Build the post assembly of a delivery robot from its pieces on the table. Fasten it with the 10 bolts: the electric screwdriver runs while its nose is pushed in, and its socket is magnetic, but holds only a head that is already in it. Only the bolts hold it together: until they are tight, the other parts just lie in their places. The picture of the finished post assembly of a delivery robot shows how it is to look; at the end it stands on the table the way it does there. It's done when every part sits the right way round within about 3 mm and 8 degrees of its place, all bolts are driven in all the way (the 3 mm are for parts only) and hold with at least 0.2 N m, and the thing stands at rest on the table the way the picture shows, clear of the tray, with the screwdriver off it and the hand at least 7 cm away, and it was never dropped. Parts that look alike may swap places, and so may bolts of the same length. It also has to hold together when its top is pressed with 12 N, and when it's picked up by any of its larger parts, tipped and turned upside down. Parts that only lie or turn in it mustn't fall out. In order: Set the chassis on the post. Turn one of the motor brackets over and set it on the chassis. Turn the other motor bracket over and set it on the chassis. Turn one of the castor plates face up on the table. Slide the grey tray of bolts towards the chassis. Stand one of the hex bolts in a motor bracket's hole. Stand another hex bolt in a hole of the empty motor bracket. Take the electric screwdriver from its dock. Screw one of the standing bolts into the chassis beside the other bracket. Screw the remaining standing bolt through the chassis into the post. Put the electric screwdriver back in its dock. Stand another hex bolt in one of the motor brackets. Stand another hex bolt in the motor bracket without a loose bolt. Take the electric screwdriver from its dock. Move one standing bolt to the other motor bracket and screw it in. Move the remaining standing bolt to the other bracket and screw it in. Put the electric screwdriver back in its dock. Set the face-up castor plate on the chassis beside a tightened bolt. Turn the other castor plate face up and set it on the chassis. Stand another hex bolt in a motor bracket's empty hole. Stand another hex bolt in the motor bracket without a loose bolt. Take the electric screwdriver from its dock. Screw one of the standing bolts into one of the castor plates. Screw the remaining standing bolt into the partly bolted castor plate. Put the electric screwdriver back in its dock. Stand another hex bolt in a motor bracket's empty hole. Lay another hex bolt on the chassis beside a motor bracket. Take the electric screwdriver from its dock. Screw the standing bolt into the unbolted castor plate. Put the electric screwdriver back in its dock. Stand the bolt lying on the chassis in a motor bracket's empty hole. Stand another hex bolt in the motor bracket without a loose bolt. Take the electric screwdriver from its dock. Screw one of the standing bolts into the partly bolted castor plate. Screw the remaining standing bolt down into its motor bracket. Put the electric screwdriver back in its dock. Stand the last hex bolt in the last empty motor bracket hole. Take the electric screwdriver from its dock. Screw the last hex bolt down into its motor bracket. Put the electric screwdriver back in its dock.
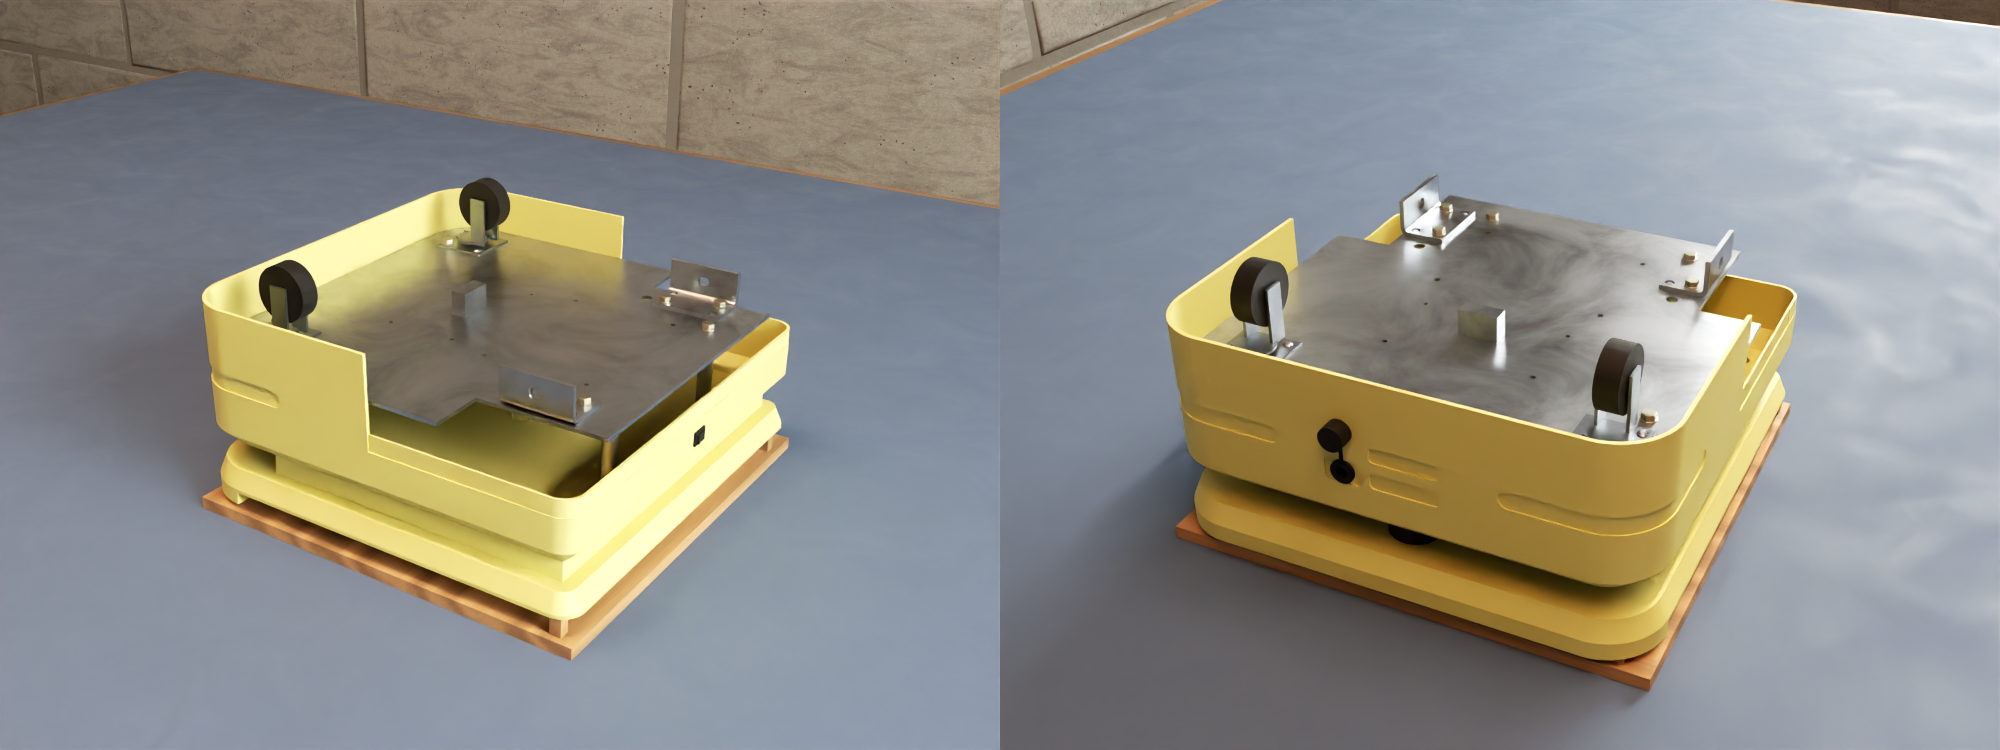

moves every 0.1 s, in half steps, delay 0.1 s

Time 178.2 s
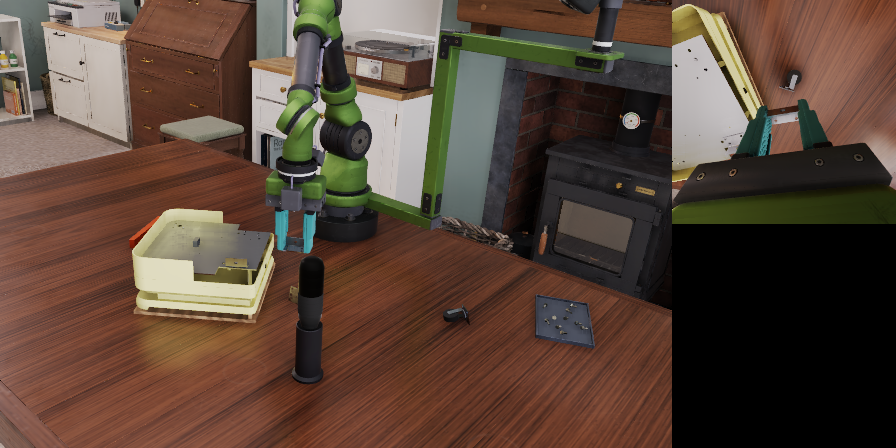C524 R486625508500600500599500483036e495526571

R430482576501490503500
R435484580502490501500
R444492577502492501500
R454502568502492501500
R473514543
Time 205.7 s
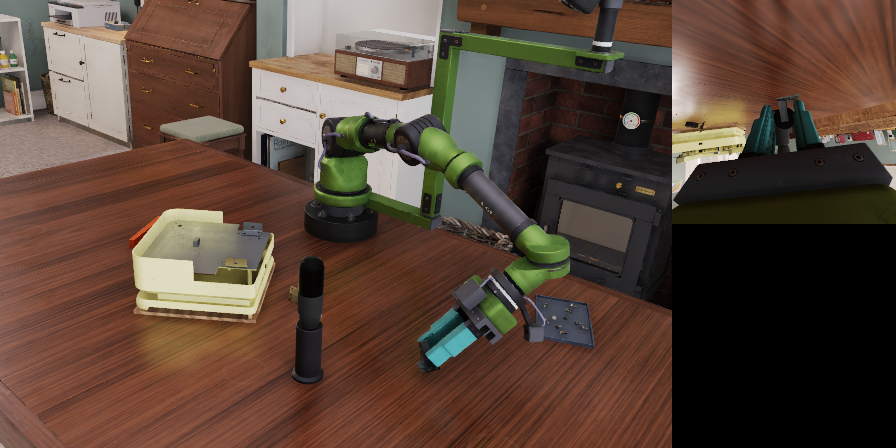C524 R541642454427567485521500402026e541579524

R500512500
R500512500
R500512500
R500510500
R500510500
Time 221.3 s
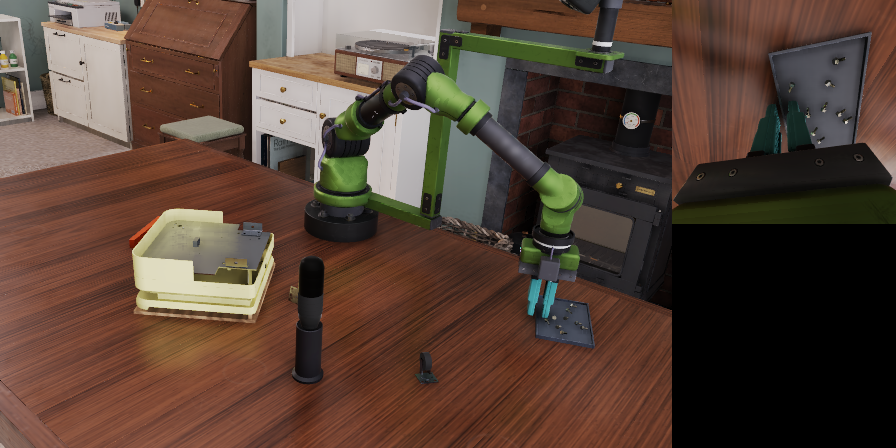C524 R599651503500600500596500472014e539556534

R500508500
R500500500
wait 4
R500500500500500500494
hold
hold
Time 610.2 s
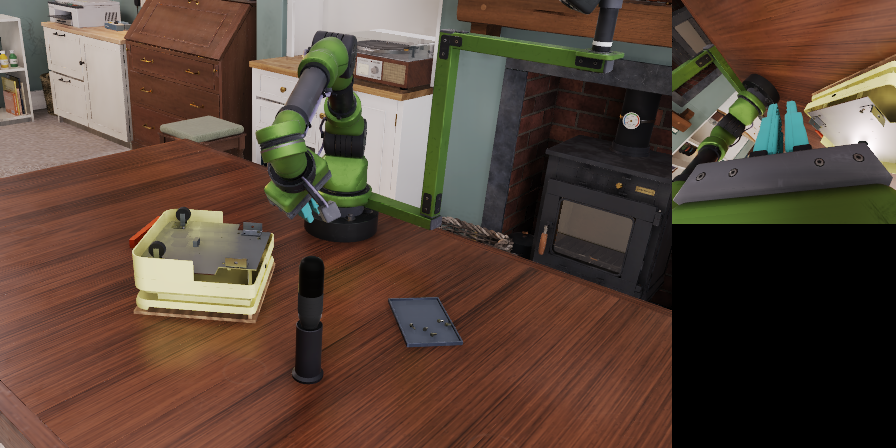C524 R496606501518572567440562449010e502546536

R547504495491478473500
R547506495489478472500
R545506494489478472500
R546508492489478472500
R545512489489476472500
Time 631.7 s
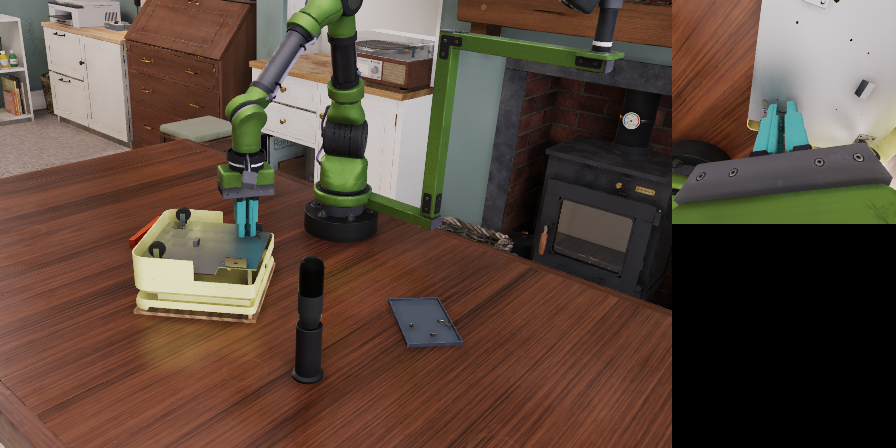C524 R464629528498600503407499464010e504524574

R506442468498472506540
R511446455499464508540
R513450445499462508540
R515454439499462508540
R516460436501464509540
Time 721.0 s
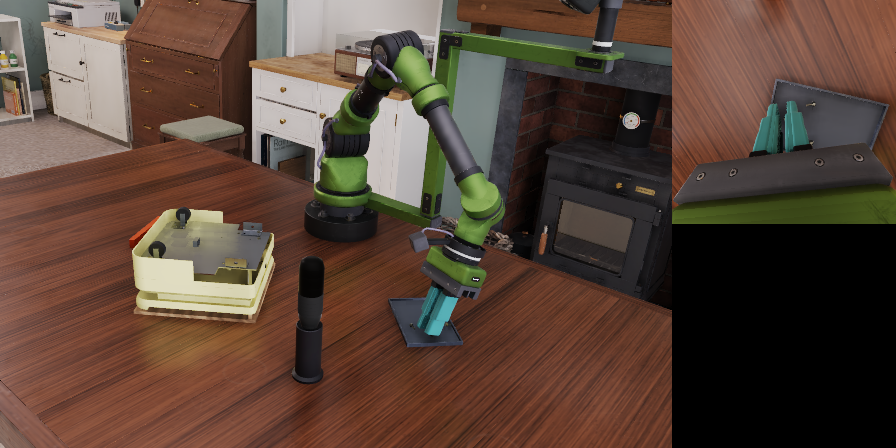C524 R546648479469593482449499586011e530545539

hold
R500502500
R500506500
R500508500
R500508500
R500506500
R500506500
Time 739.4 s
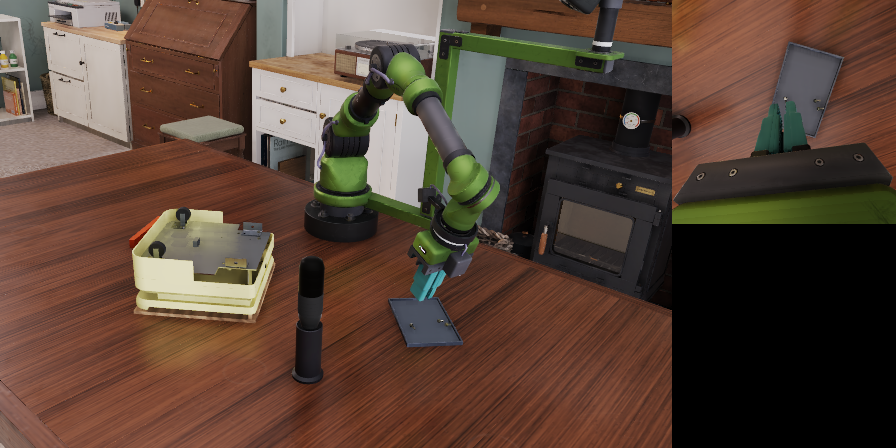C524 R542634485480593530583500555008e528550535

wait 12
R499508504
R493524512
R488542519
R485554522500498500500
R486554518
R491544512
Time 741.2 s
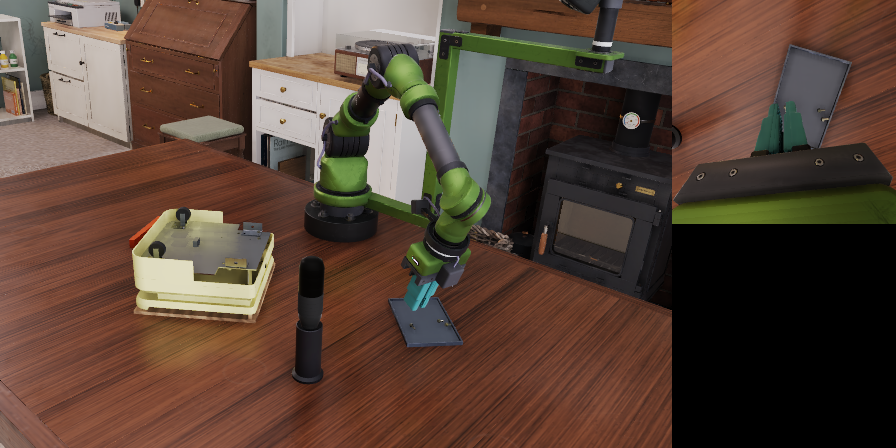C524 R540642488480593530583500556008e528550534

R495528507
R499512504
hold
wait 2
R499500497
R499504497
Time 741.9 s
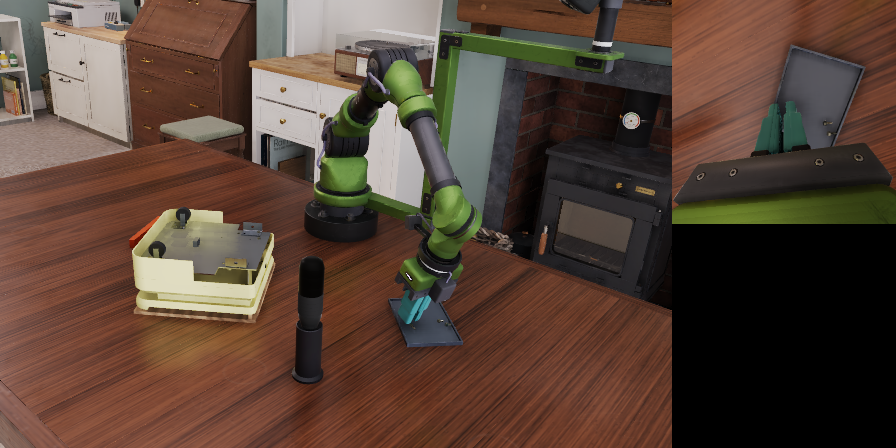C524 R539648490480593530583500556008e527551533

R500508500
R499508502
R499506502
R500506500
R500506500
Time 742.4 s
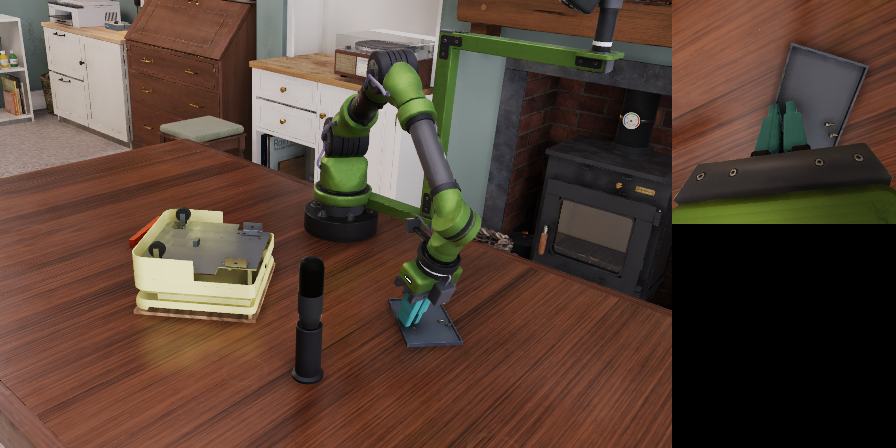C524 R538650490480593530583500556008e527552533

R501506498
R500506500
R500504500
R500500500
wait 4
R500500500500500500492
hold
hold
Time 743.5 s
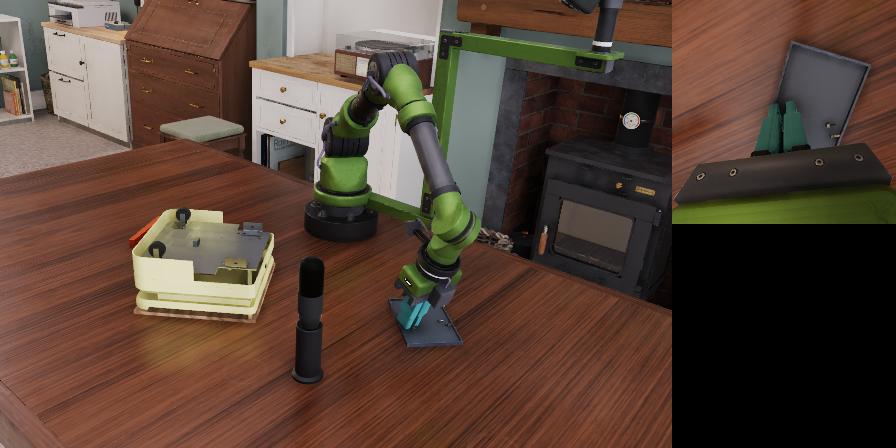C524 R538651490480593530583500556008e528553532

hold
hold
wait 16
R498484499502502501500
R496462500504504500500
R478440502509508499500
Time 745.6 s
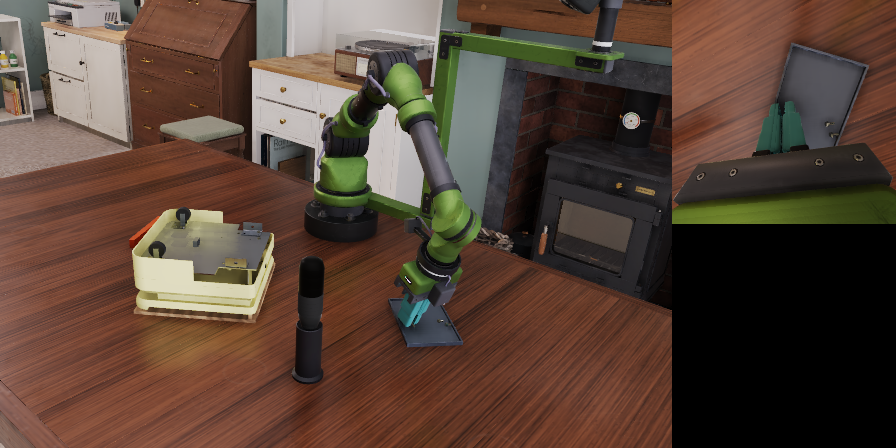C524 R538648490480593531583500555006e528552533

R454428503517514500500
R433426506523518502500
R421436510525518503500
R413444515524518505500
R410452523524518505500
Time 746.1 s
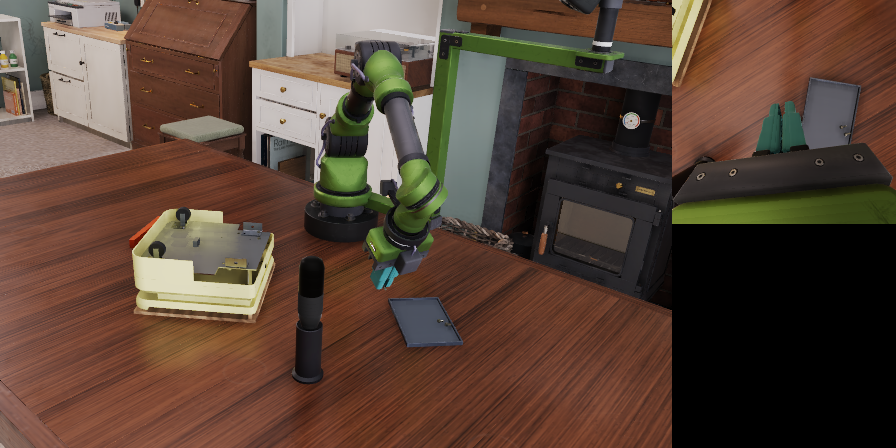C524 R523631491485586548590492543006e521549534

R407458530524518505500
R406464537524518505500
R409470542525518508500
R410476549525516508500
R412482556525514508500
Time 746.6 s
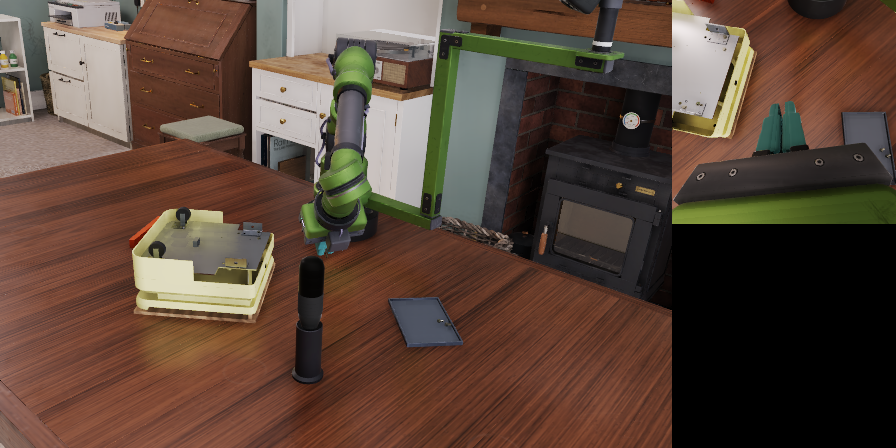C524 R499621501490573567596490525006e511548534

R414484561525514508500
R417488564526514510500
R421492570526514510500
R424496574526514510500
R426500574526512510500
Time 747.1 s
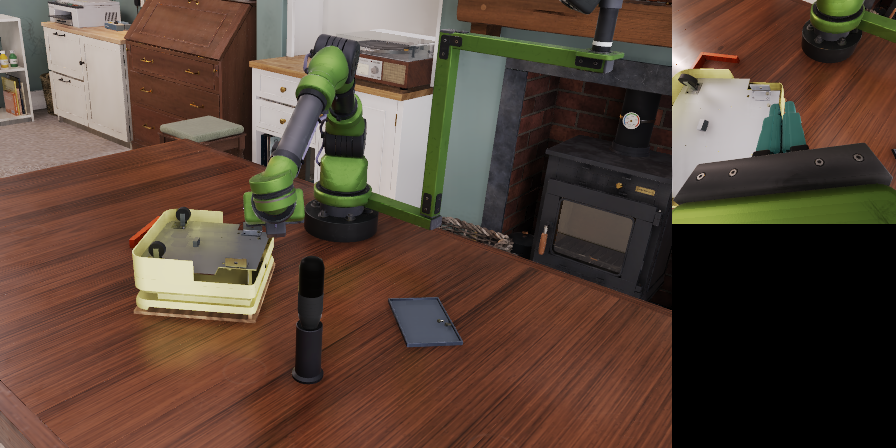C524 R477617518496555583599493510006e503548534

R436508570524510511500
R448518561522508511500
R466526543515506506500
R485532518507502503500
R497526503
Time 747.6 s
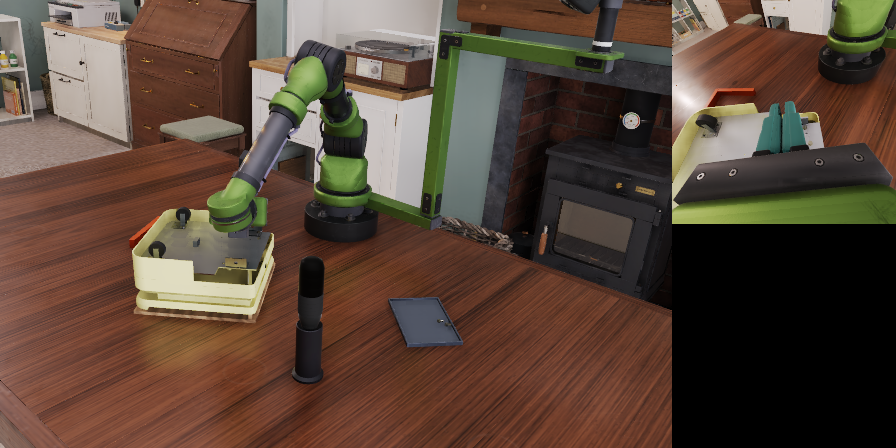C524 R463621534500539592600499501006e496551533

hold
hold
hold
hold
hold
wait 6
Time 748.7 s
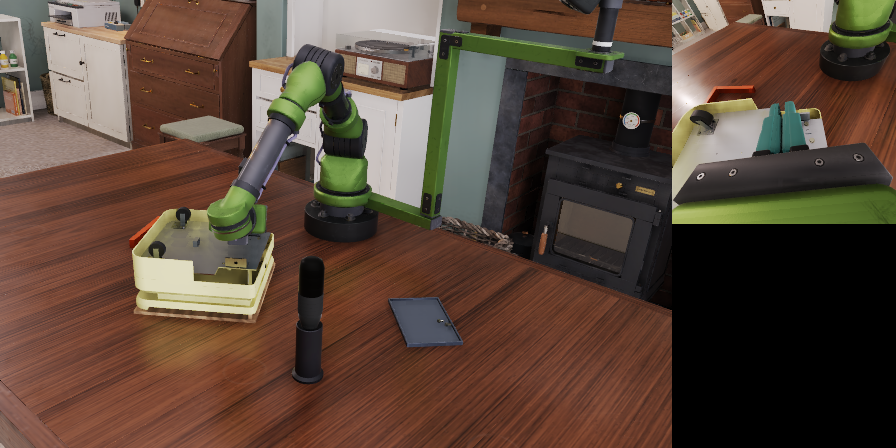C524 R463624534499539592600500501006e495553532

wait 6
R501502498
R499506497
R499508497
R500508500
R500510500
R500510500
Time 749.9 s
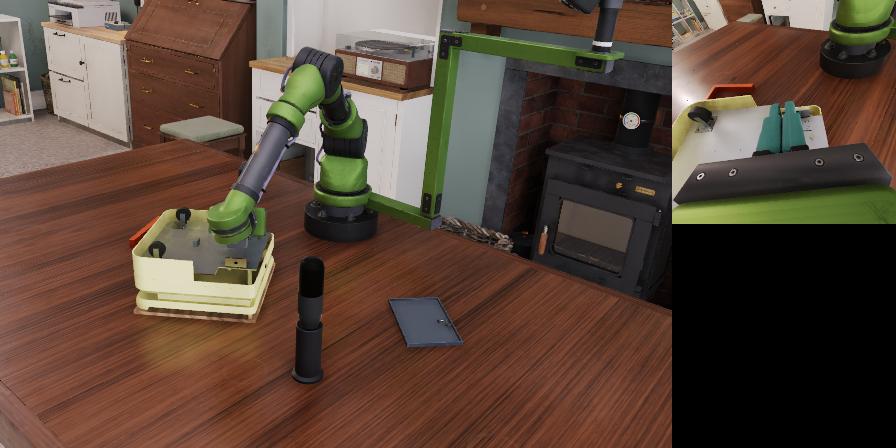C524 R463626533499539592600500501006e495554531

R501508498
R499506497
R499504497
R501504498
R500500500
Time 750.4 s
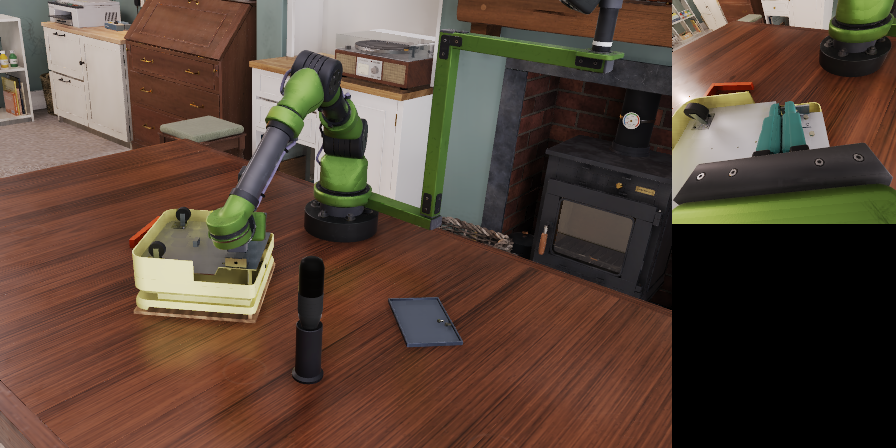C524 R463627533499538592600500501006e495555531

hold
hold
hold
hold
hold
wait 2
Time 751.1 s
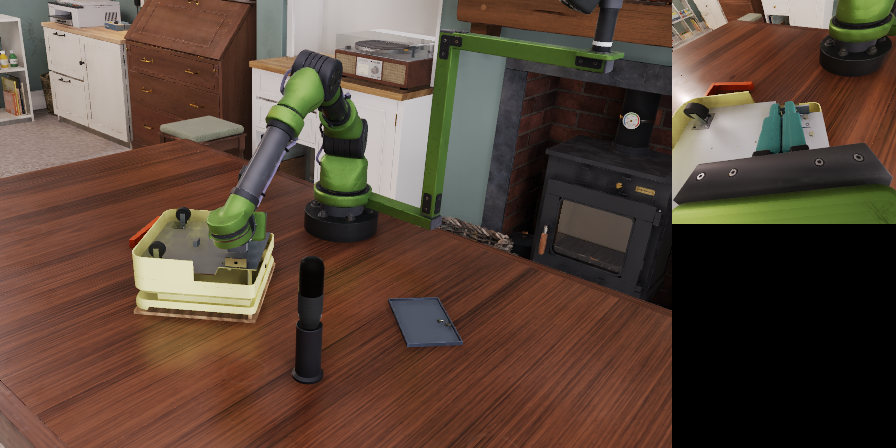C524 R463627533499539592600500501006e495555531

hold
hold
hold
hold
hold
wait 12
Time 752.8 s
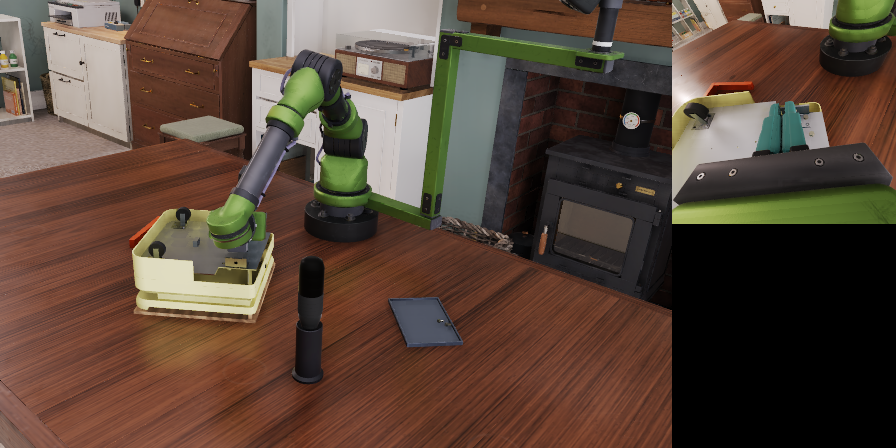C524 R463627533499539592600500501006e495555531

hold
hold
hold
hold
hold
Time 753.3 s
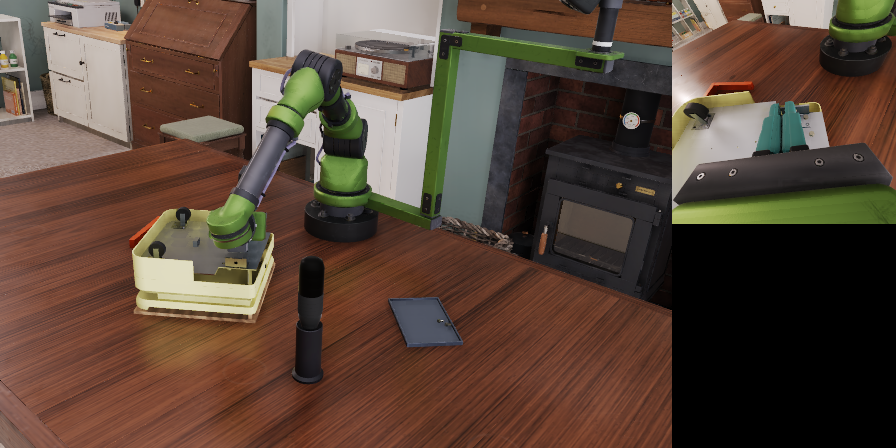C524 R463627533499539592600500501006e495555531

hold
hold
hold
hold
hold
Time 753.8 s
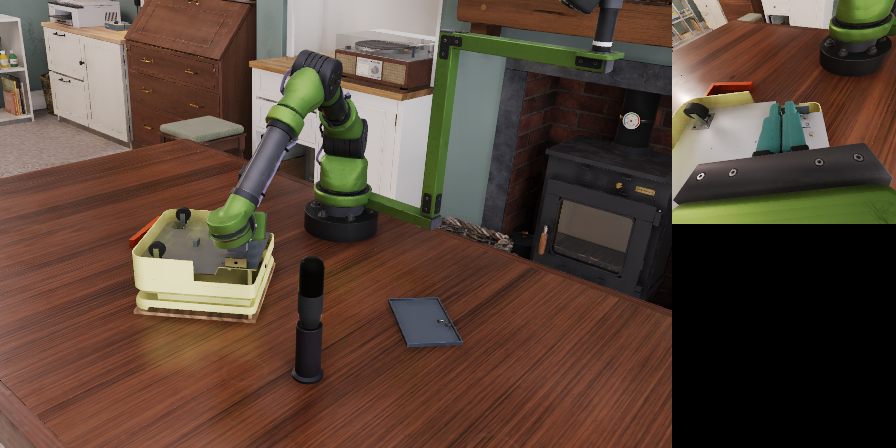C524 R463627533499539592600500501006e495555531

hold
hold
hold
hold
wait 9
R500500500500500500514
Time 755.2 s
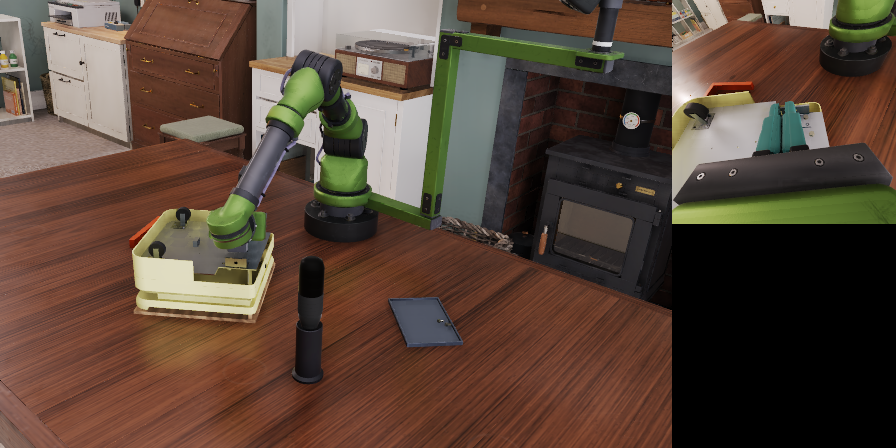C524 R463627533499539592600500501006e495555531

R500500500500500500504
R499494497
R500472489
R502456477496500500500
R507456464482500502500
R512466453471500502540
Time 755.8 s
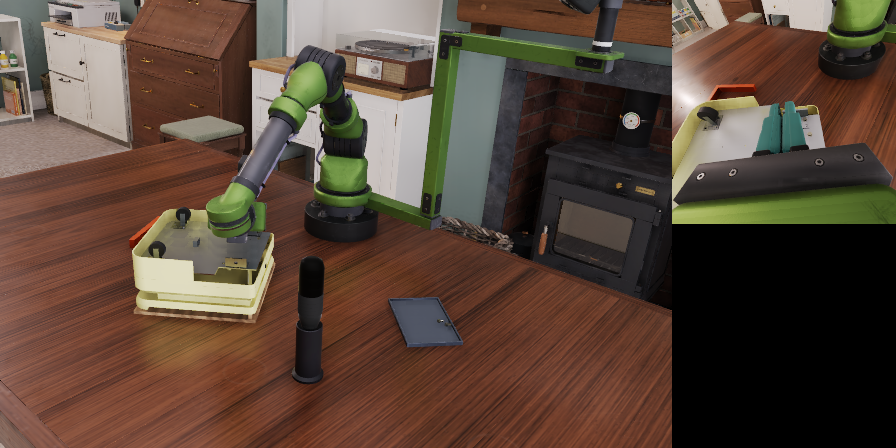C524 R464621530499541591600500501006e496553532

R517472440464502503540
R521476435463502503540
R522478433461502502540
R522482431461500502540
R525482430463502503500
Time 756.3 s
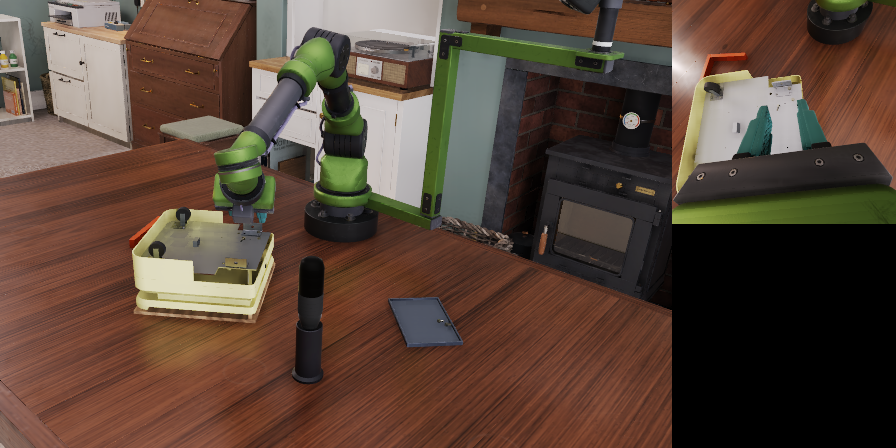C524 R468614513498569573600503499041e498546537

R527482429463502503500
R527484429461502502500
R527484429461502502500
R527482429461502500500
R528482427461502500500
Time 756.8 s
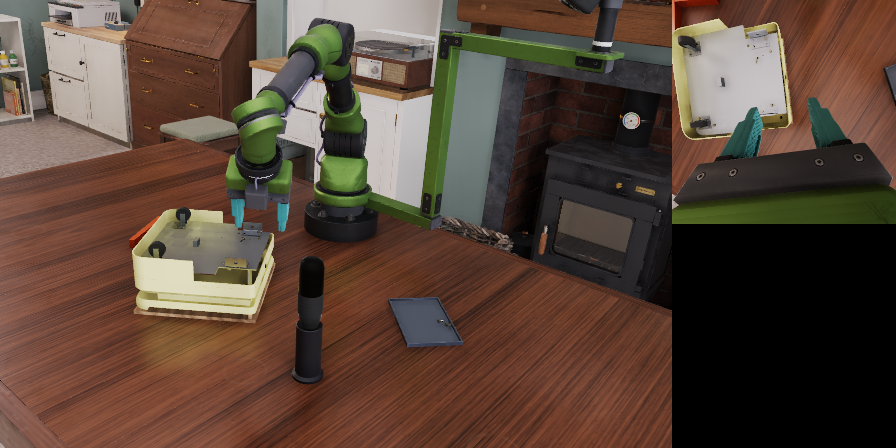C524 R475609494498589545600504497060e500542541

R530482428461502502500
R531484431463502503500
R531482431461502500500
R532482429461502500500
R534482429461502500500
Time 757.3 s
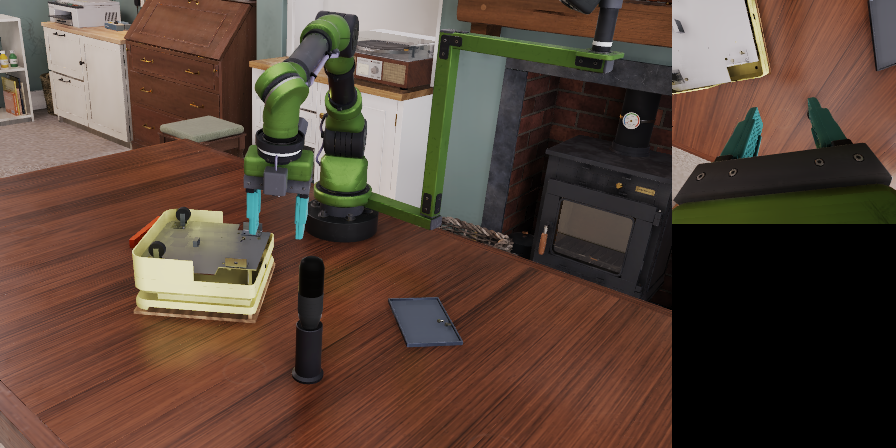C524 R483605475497599511600504493060e502539544

R534480429461502500500
R533480431461502500500
R535480432461502500500
R534482440465502501500
R528484451470500501500
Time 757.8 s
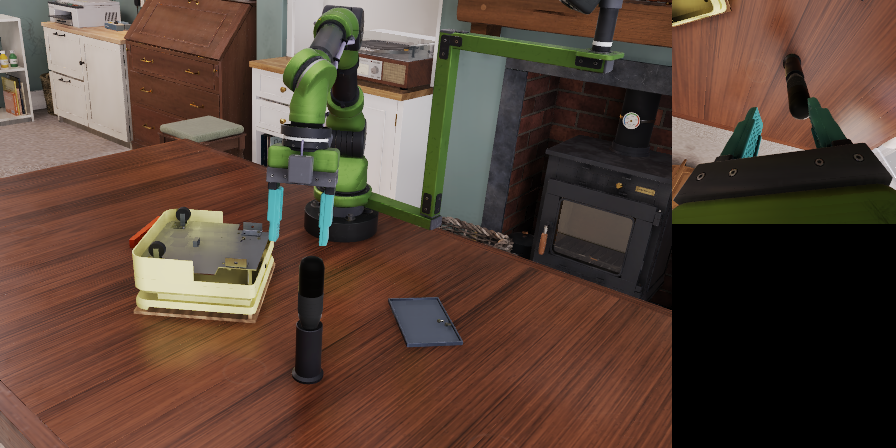C524 R492599457497597477600501490060e505536547

R521488463478500500500
R513492477486500499500
R508496490
R501498498497500501500
hold
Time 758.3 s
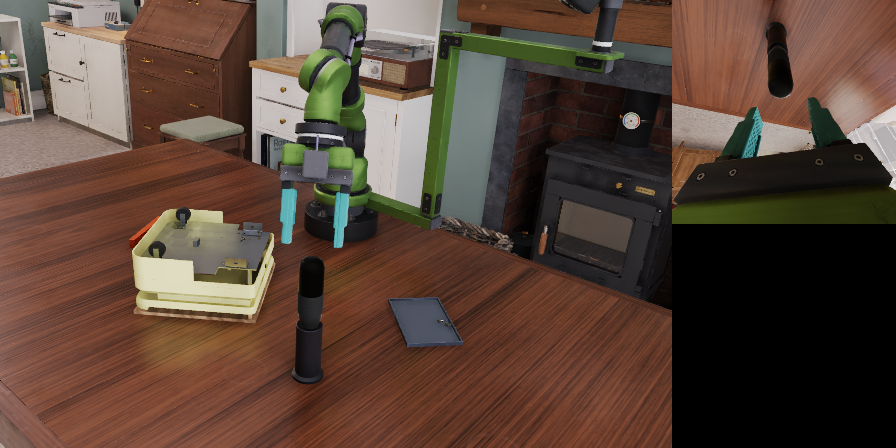C524 R497597450497593463600500490060e507535548

hold
R500500500e491500501
hold
hold
hold
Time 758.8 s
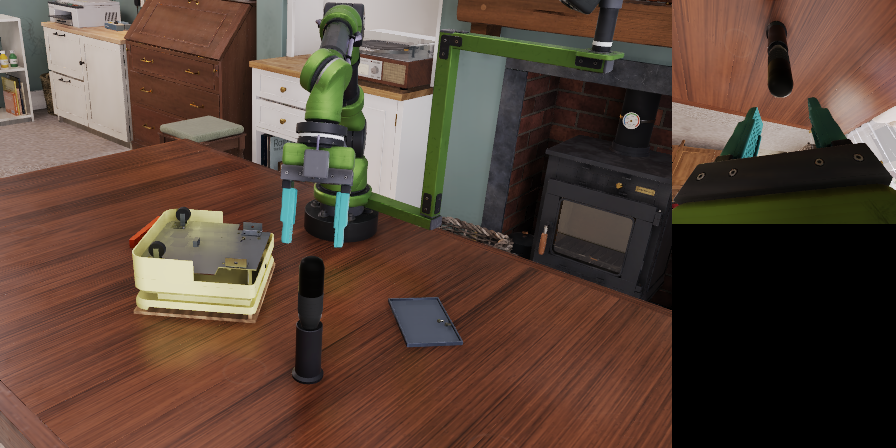C524 R496597450496593463600500490060e506535548

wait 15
R500502500
R500518500
R500542500501500498500
R500562500503500499500
R500572500503500499500
R501566498
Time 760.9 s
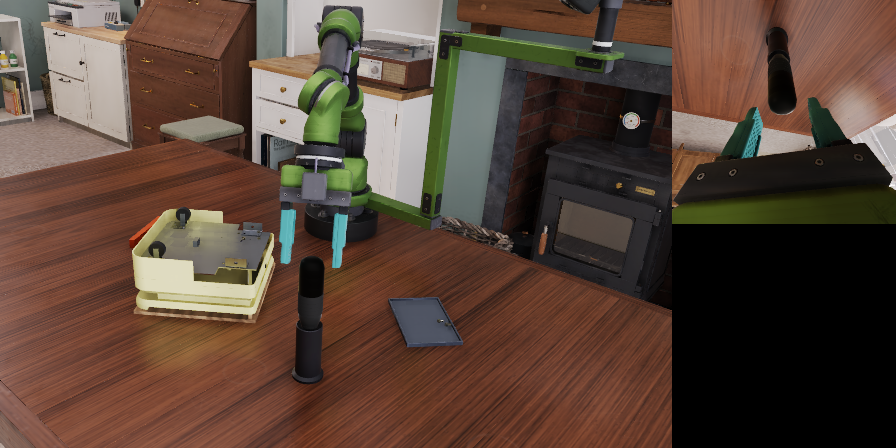C524 R496607450497593464600500490060e505536547

R500550500
R500528500
R500512500
hold
hold
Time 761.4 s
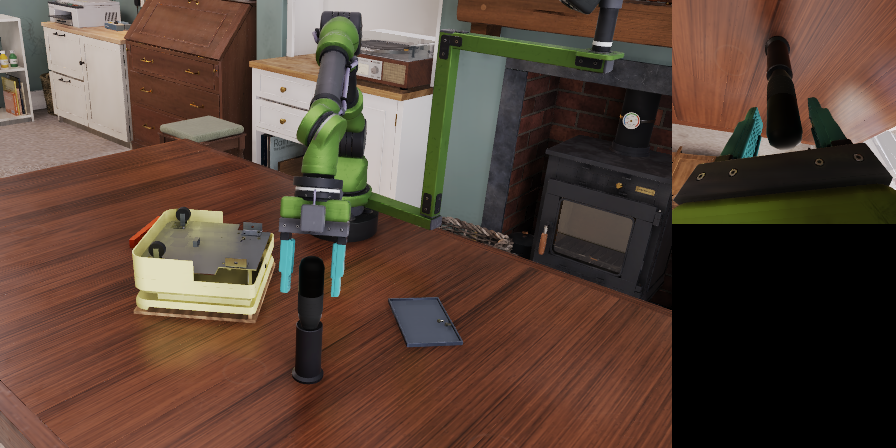C524 R496616450497593464600499490060e505538544

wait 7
R500500500500500500460
R500500500500500500460
R500500500500500500460
hold
hold
hold
hold
hold
hold
R500500500500500500460
R500500500500500500490
R500500500500500500490
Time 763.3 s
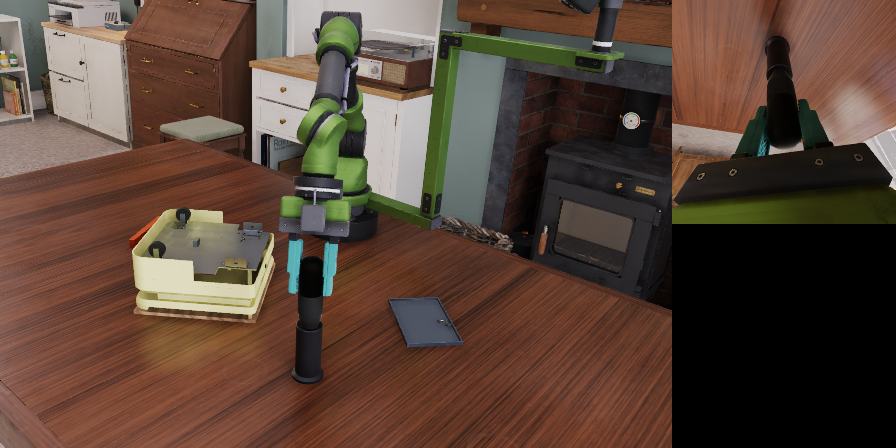C524 R496616450497593464600499490037e505538544

R500500500500500500490
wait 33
R500498500
R500478500
R500450500
R500416500
R500402500
R497400501501504498500
R492410505501508496500
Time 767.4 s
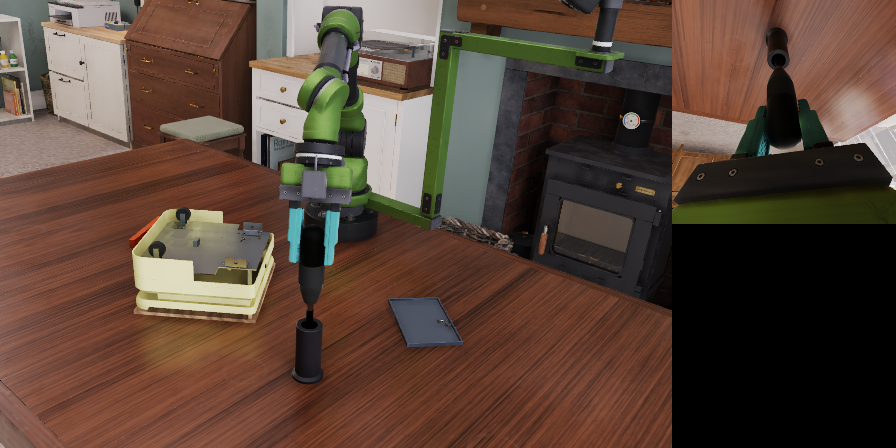C524 R496601450497593464600500490037e505536547

R470432523500516494500
R444460545502526490500
R432482559505534487500
R432488564505536487500
R432492564505534487500
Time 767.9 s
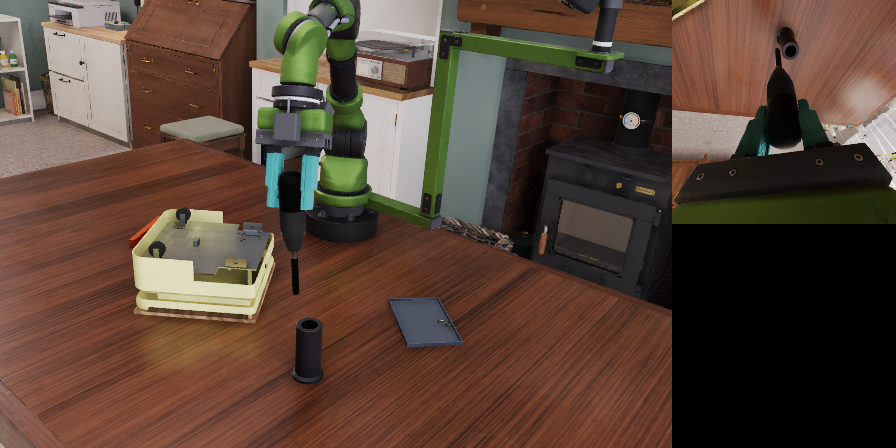C524 R486586458498594467596493472037e503532554

R432494566505534487500
R433496566506536490500
R435496569506536490500
R436498572506534490500
R434498571504534489500
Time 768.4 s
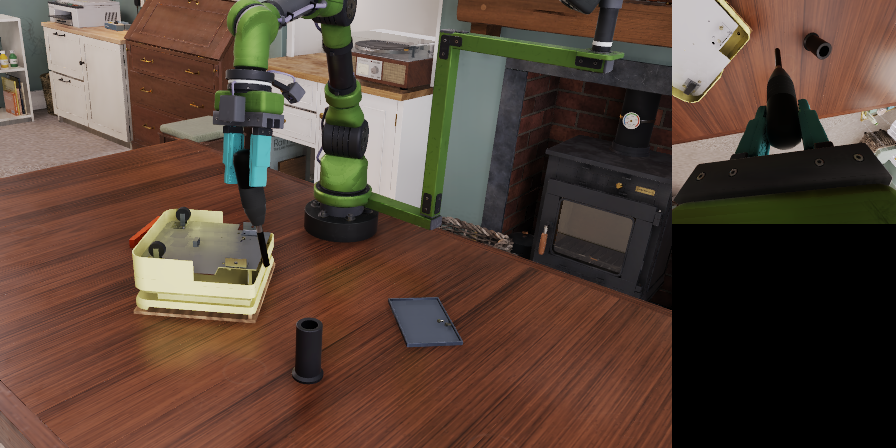C524 R469585476498596472580485443037e501527564

R436500572504534489500
R439502573506536490500
R448508568505532491500
R459512557505528493500
R477520536504518495500
